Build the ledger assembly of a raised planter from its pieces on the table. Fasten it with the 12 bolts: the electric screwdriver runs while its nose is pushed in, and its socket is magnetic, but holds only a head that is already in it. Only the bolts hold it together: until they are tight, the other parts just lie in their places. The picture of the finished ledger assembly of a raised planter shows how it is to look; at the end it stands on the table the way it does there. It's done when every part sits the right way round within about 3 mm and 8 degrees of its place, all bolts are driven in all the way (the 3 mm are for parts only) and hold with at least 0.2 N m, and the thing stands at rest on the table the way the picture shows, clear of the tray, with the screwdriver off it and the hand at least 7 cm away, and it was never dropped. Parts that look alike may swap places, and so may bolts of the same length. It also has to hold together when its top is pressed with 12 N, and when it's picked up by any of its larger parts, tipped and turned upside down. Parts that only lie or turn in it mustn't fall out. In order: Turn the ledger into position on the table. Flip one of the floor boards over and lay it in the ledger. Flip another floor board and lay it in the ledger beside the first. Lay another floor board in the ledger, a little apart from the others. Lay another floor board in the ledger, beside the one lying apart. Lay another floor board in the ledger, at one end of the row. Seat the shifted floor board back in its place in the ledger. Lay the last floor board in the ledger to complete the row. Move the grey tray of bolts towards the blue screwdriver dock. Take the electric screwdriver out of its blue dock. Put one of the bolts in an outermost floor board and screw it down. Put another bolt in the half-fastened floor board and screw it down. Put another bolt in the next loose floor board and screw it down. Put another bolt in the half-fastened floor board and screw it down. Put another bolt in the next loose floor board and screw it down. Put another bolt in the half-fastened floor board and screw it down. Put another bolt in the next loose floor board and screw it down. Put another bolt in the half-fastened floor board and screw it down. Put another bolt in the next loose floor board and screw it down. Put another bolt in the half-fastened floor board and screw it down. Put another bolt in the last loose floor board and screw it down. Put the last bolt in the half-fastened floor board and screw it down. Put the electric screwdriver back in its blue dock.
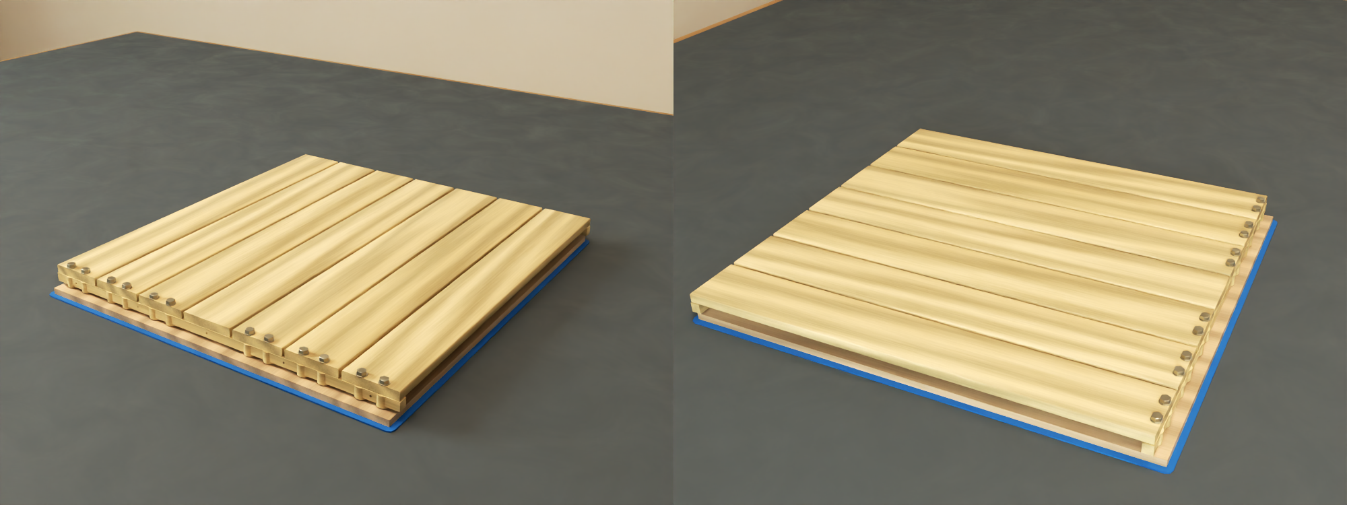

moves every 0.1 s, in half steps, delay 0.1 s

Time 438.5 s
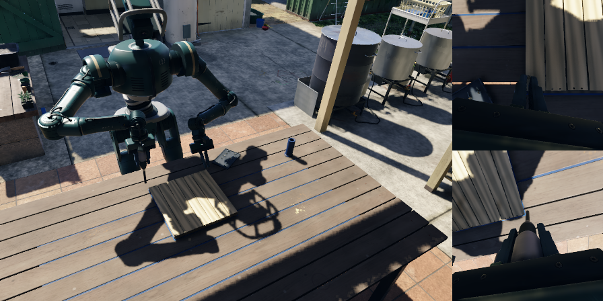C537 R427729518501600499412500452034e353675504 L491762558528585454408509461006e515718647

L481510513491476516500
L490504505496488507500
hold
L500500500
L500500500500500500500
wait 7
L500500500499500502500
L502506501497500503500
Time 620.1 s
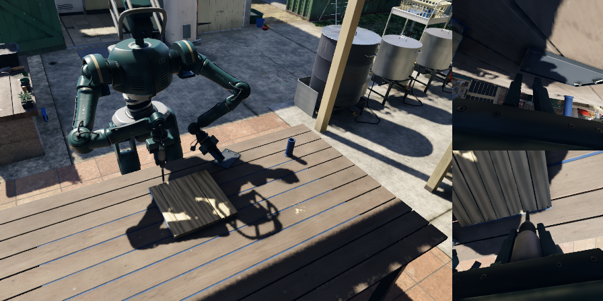C537 R444738532501600499413500450034e373695509 L512767577568565465541506591016e531688620

R500504500 L515514492492502503500e503508527
L508512497496502502500
L504506498e498510517
L501502498
R500498500
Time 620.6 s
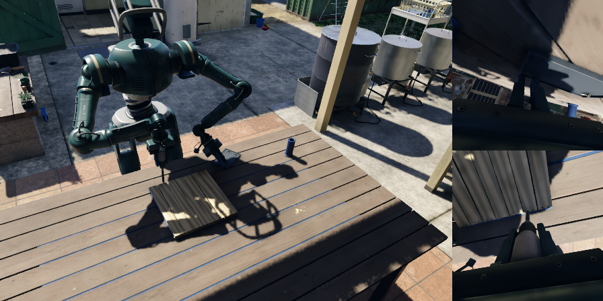C537 R444740533500600499413500450034e373696510 L516770575565564460542513590011e532691627

hold
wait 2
R500502500
R500508500
R500512500
R498512499
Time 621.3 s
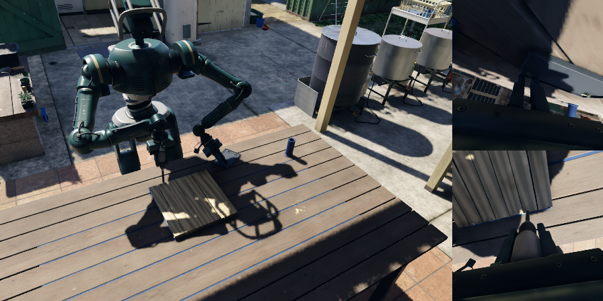C537 R444741533501600499413500450034e373696510 L516770575565564460542513590011e532690627

R498512499500500500500
hold
hold
hold
Re496514507
R497510500 L500502500
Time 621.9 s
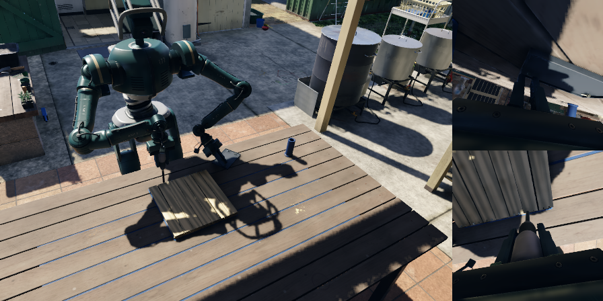C537 R444741533501600499413500450034e372696510 L516770575565564460542513590011e532691627

L500504500e499508510
L500504500
L502504501e498512514
R498510499 L501504498
L500506500
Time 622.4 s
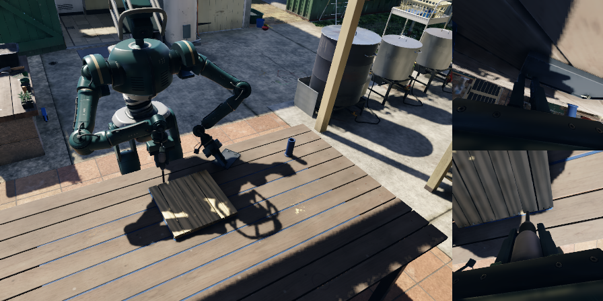C537 R444741533501600499413500450034e372698511 L516771575565564460542513590011e532693629

L500504500
L500500500
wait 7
L500500500500500500489
hold
hold
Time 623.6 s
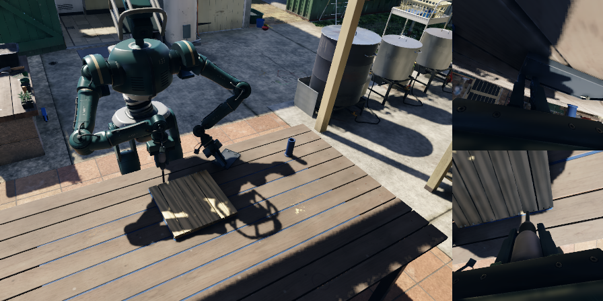C537 R444741533501600499413500450034e372698511 L516771575565564460542513590007e532693629

hold
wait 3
L501498498
L501494498
L500486500
L498476499
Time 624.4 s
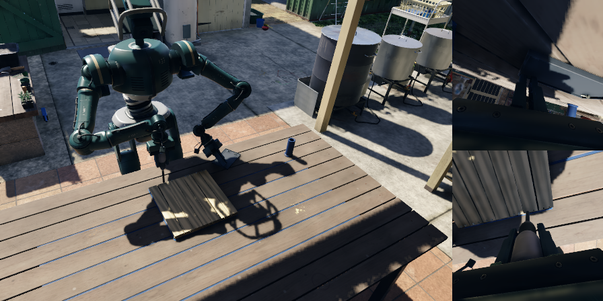C537 R444741533501600499413500450034e372698511 L516770575565564459543513590006e532692630

L494466498496496505500
L487458494489490509500
L477458490480482517500
L466462484473472525500
L453472481465464534500
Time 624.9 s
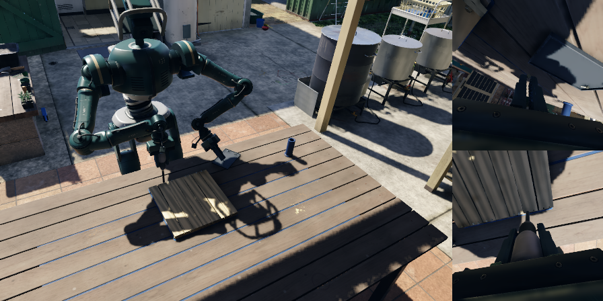C537 R444741533501600499413500450034e372698511 L512761574563566459532526591006e534690632

L444480476459458541500
L439488476456452544500e482534490
L440490474456450544500
L439492473458450545500
L439494476459448547500
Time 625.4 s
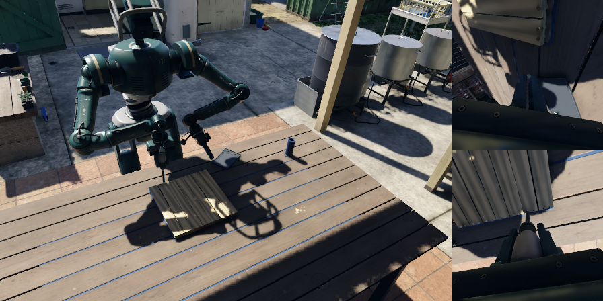C537 R444741533501600499413500450034e372698511 L496756567553573457473562574006e529699630

L439496476461448548500
L437496475462446547500e465546488
L437498475465444546500
L440500474466444548500
L440502474469444548500
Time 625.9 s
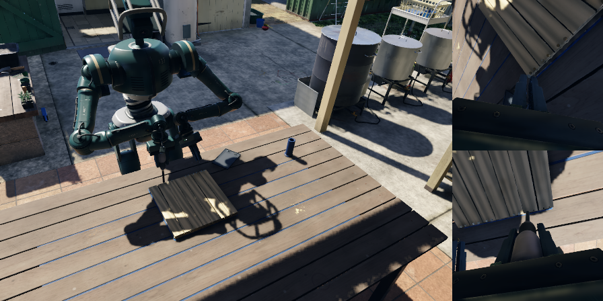C537 R444741533501600499413500450034e372698511 L480755561542579456421556526006e519712628

L439502473471444546500
L436504473472442547500
L437506475474440549500e439548497
L445506478478446544500
L450506481480452538500
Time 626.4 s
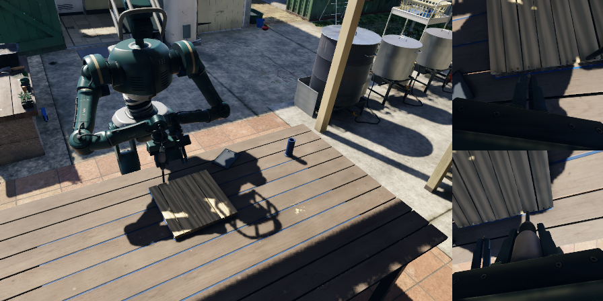C537 R444741533501600499413500450034e372698511 L464756554530584455406517470006e503725627

L462506486486464528500
L474506490490476521500
L487504494495486512500
hold
hold
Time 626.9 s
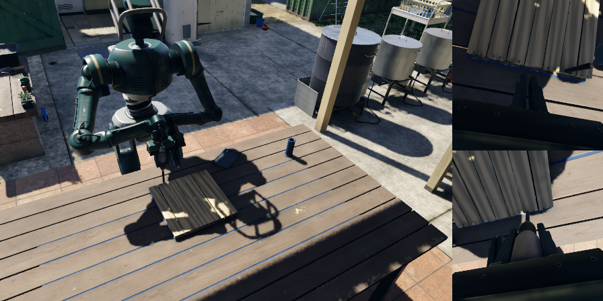C537 R444741533501600499413500450034e372698511 L458757552526585454413499450006e496729628

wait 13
R497506500
R497504500
R498504499
R498504499
hold
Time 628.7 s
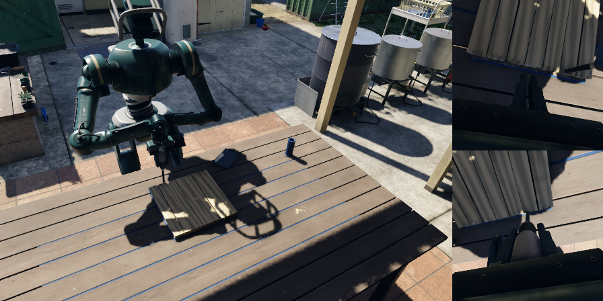C537 R444741533501600499413500450034e372698511 L458757552526585454413500450006e496729628

R497504500
hold
R498502499
R497504497
R495504496
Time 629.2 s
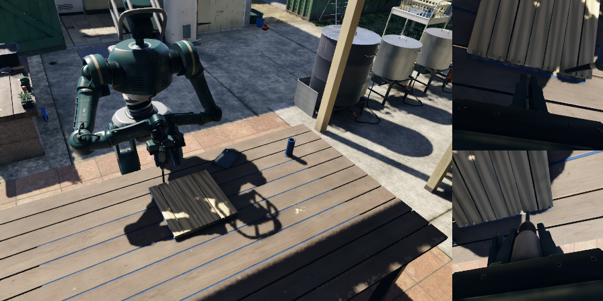C537 R444740533501600499413501450034e372698511 L458757552526585454413500450006e496729628

R498504496
R500502497
R500502500
R500504503
hold
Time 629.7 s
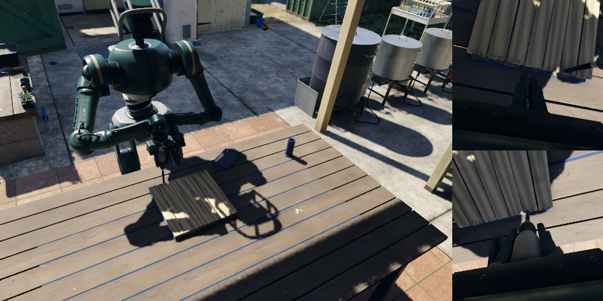C537 R444740532501600499413500450034e372698511 L458757552526585454413500450006e496729628

R499502504
R496502505
R495502503
R494502500
R496502499
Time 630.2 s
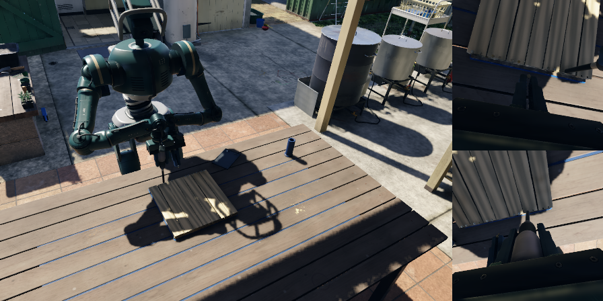C537 R444740533502600498413500450034e372698511 L458757552526585454413500450006e496729628

R497502497
R500502497
R500502500
hold
hold
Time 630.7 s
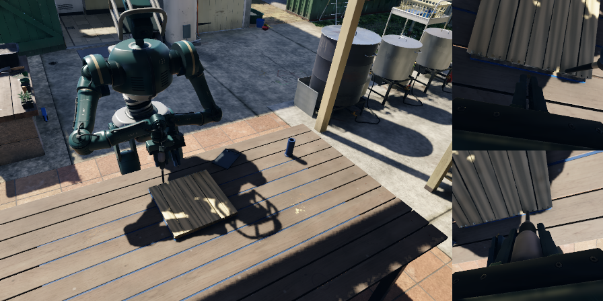C537 R444740533501600499413500450034e372698511 L458757552526585454413500450006e496729628

hold
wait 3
R502506501
hold
R499508502
hold
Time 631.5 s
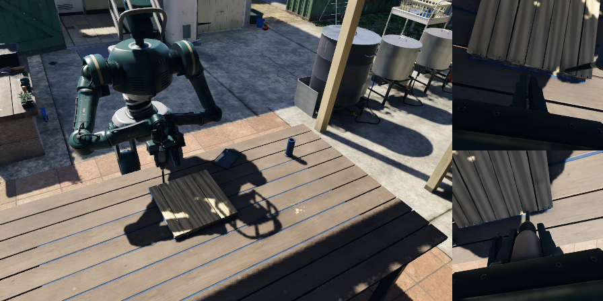C537 R444741533501600498413500450034e372698511 L458757552526585454413500450006e496729628

hold
hold
hold
hold
Re499514507
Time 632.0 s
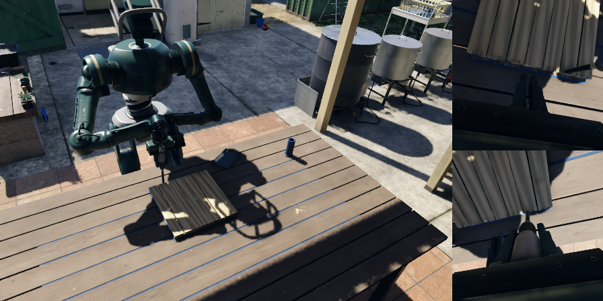C537 R444741533501600499413500450034e372698511 L458757552526585454413500450006e496729628

R500506500
hold
R500506500
R500508500
hold
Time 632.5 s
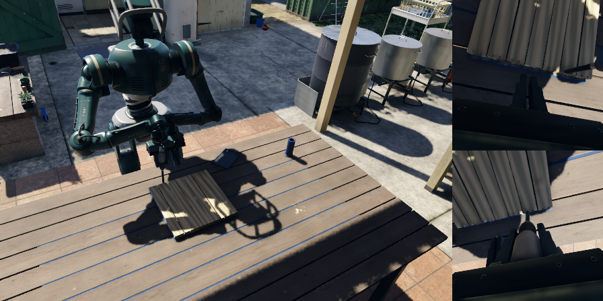C537 R444741533501600499413500450034e372700512 L458757552526585454413500450006e496729628

hold
hold
R500508500
hold
hold
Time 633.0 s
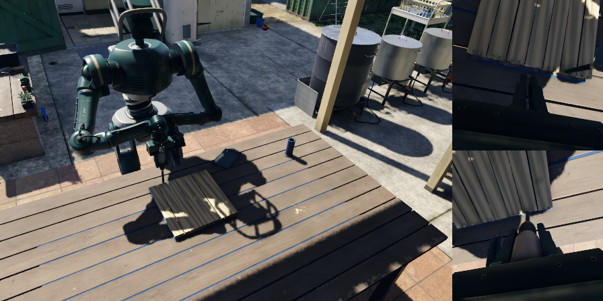C537 R444742533501600499413500450034e372700512 L458757552526585454413500450006e496729628

R500508500
hold
hold
hold
R500508500
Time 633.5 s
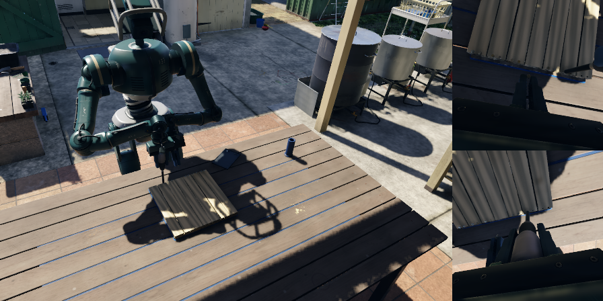C537 R444742533501600499413500450034e372700512 L458757552526585454413500450006e496729628

hold
hold
R500508500
hold
R500508500
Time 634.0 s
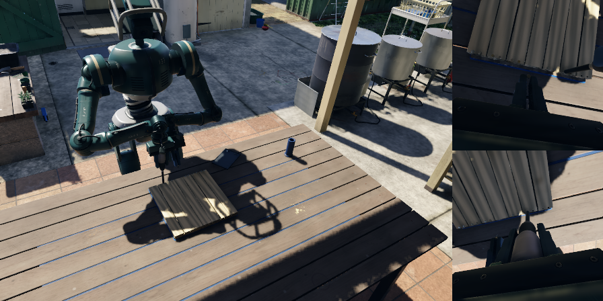C537 R444742533501600499413500450034e372700512 L458757552526585454413500450006e496729628

hold
R500508500
hold
R500510500
hold
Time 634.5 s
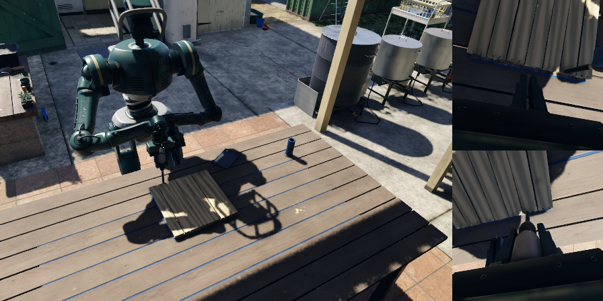C537 R444742533501600499413500450034e372700512 L458757552526585454413500450006e496729628

hold
hold
hold
hold
R500508500
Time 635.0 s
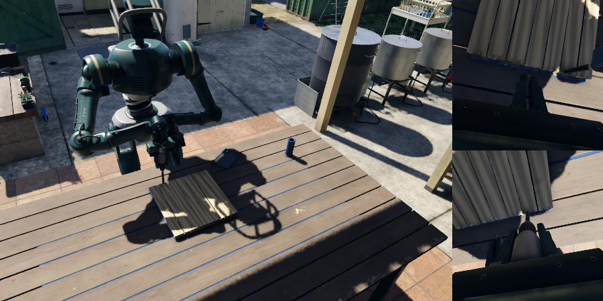C537 R444743533501600499413500450034e372700512 L458757552526585454413500450006e496729628

hold
hold
R500510500
hold
hold
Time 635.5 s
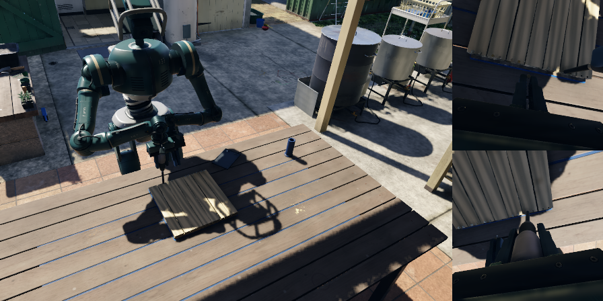C537 R444743533501600499413500450034e372700512 L458757552526585454413500450006e496729628

hold
hold
hold
hold
R500510500
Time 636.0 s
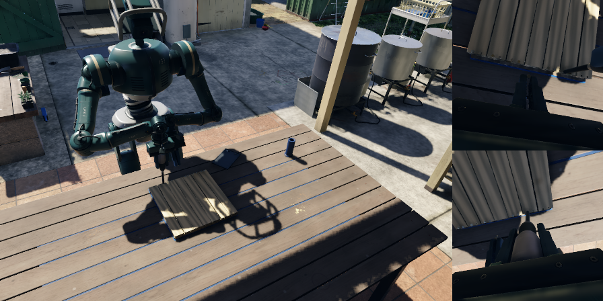C537 R444743533500600499413500450034e372700512 L458757552526585454413500450006e496729628

hold
hold
hold
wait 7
R500506500
R498498499
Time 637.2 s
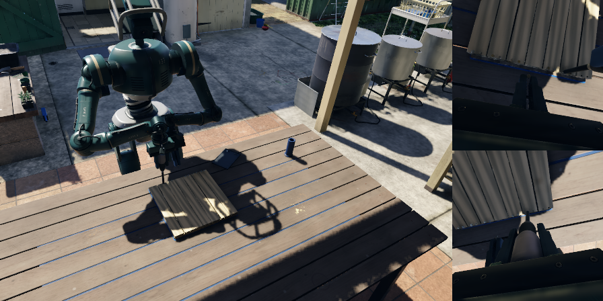C537 R444743533500600499413500450034e372700512 L458757552526585454413500450006e496729628

R493486496 L497500497
R482474487 L492500491
R466460475e469462478 L485500481
R449454461e450444472 L472504468
R434458451 L461510456
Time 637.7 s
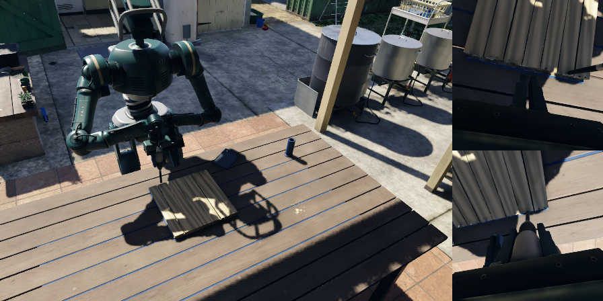C537 R439737529501600499413500450034e365694508 L456757550526585454413500450006e493730624

R424468442 L449514443
R419476440 L443518440
R418480439 L446520443
R416482438 L455520451
R416488438 L469514465e475494471
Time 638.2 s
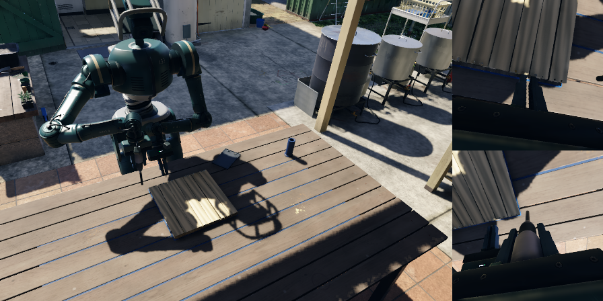C537 R419730514501600499413500450034e341685509 L443762535526585455413500450006e479730612

R418494439 L482510481
R424496444 L492506491
R436498455
R454498468
R470500479
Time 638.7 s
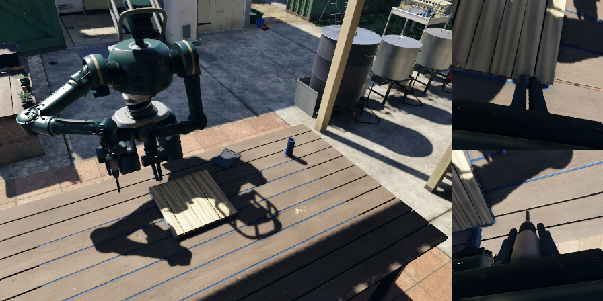C537 R401729501501600499413500450034e326678515 L439764531526585454413500450006e477729609

R485498490
hold
hold
hold
hold
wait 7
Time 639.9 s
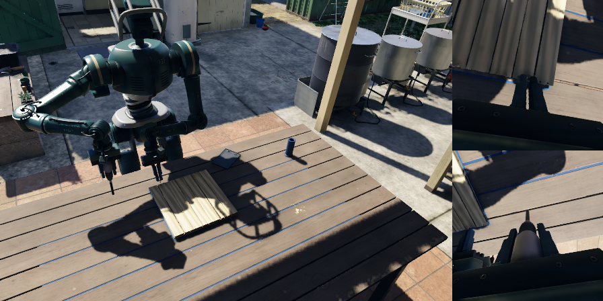C537 R397729498500600499413500450034e323677517 L440764531526585454413500450006e477729609

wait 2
L499504502
L499508504499500502500
L499512504497500503500
L499512504
L499508504
hold
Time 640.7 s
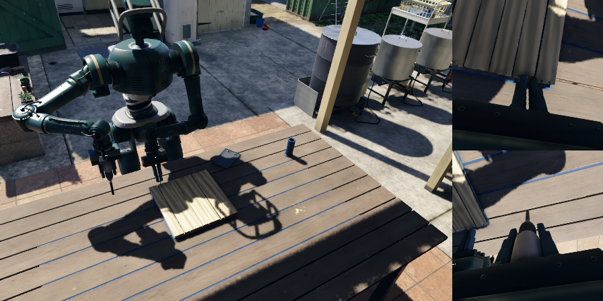C537 R397729498500600499413500450034e323677517 L439766532525585453413498450006e478730611

hold
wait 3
L498504499
L498506499
L500506500
L500506500
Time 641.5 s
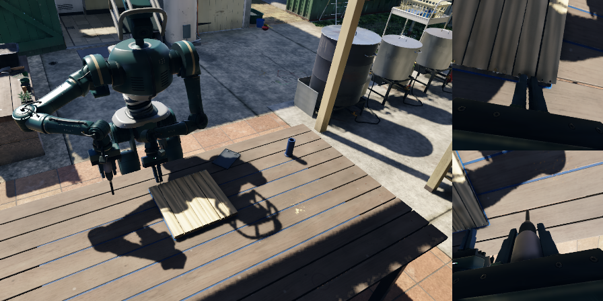C537 R397729498500600499413500450034e323677517 L439767532525585453413498450006e478730611

L500506500
L500506500
L500506500
L500506500
hold
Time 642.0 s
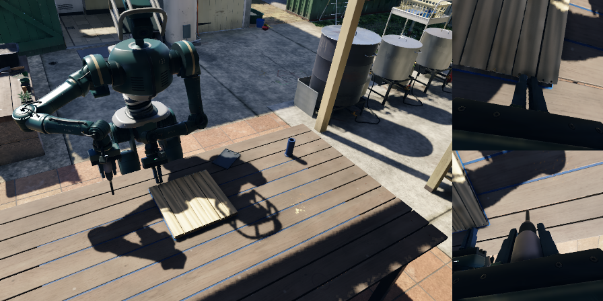C537 R397729498500600499413500450034e323677517 L439768532525585453413498450006e477730611

hold
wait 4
L500500500500500500515
L500500500500500500505
hold
hold
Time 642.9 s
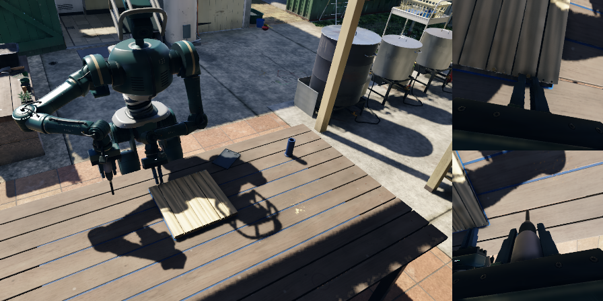C537 R397729498500600499413500450034e323677517 L439769532525585453413498450011e477730611

R502498501
R510498506 L499498502
R519498514 L500496503
R537498527 L498490506
R554498539e545516476 L496482510
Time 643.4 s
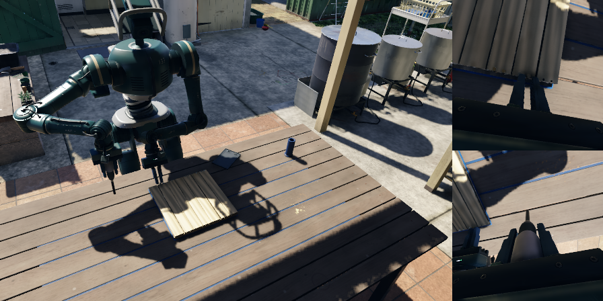C537 R399729500500600499413500450034e324677516 L439768532525585453413498450011e477731611

R571500549 L496468517500500503500
R582500555 L499460523502500504500
R585504558 L511460533505498510500e519496514
R585510561 L526464544508496515505
R584516559 L546474551513494522500
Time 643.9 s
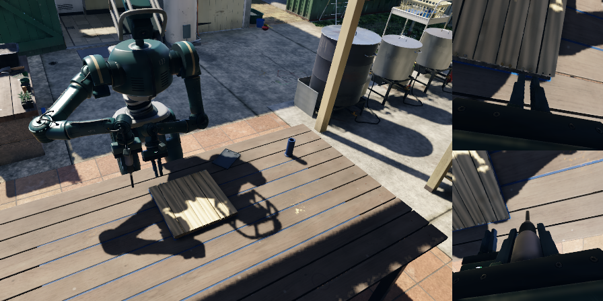C537 R419730514500600499413499450034e347686508 L440759539521587455414495450011e481731615

R584522559 L563484555518492529500
R576522553 L575492557521490531500
R566520546 L578496557522490532500
R548516534 L579496558523490531500e554490560
R530512523 L579498558523490531500
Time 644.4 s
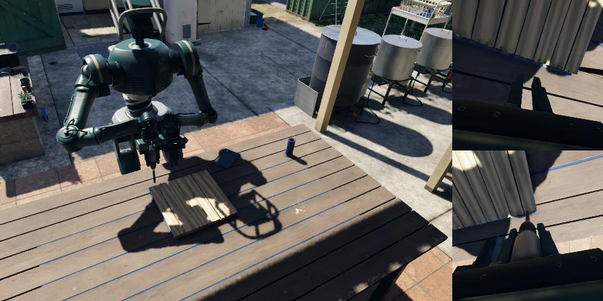C537 R439735527500600499413500450034e368693508 L457756553499596471421482441016e494731631

R515504510 L581500560525490529500
R506500505 L579502561525490529504
L578506560528490529500e550472549
L578508560529490528500e563458544
L582510558529490528500e571446540
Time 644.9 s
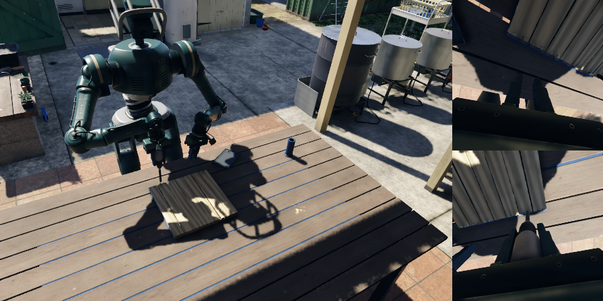C537 R441736530501600499413500450034e370694509 L476756567477597490431476431020e504726642

L579510558527492526500
L579512558529492525500e552450529
L578512560532492525500e547452519
L584514559533492523500e543450511
L579516558532492525500e536456502
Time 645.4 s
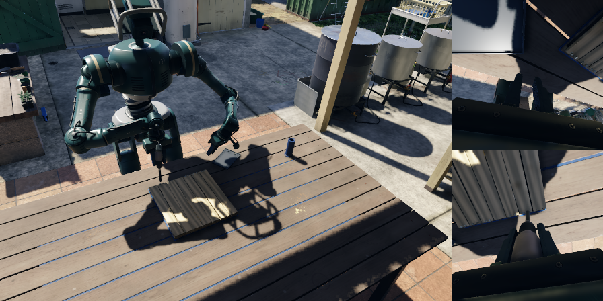C537 R441737530501600499413500450034e370694509 L499759584453587514444482419020e521711651

L581518560531492522500e536454492
L576520558533494520500e534458479
L570518550530496518500e525468471
L561516543525496514500
L542512531518498510500e508490473
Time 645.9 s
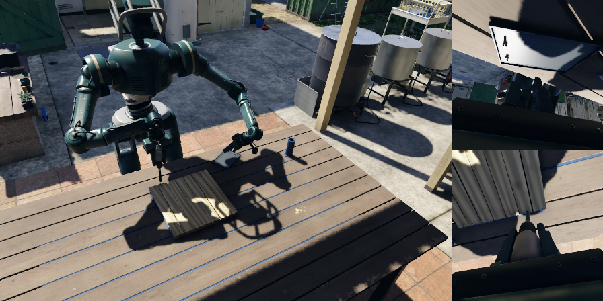C537 R441737530500600499413500450034e370694509 L519764598436570532451495413020e528702646

L528510522513500506500
L516504512
hold
hold
hold
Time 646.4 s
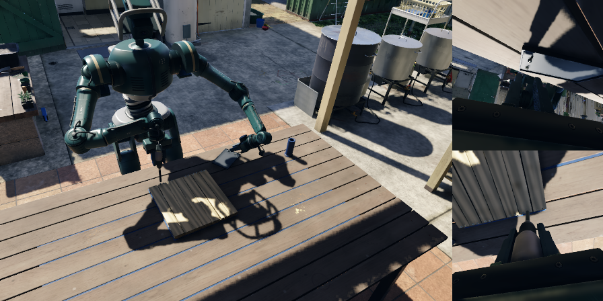C537 R441737529501600499413500450034e370694509 L525766602433565537451500413020e528702643

hold
hold
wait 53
L500502500500500500503
R499502502 L496504502504500498500e503494500
R496508505 L489506506507500495493
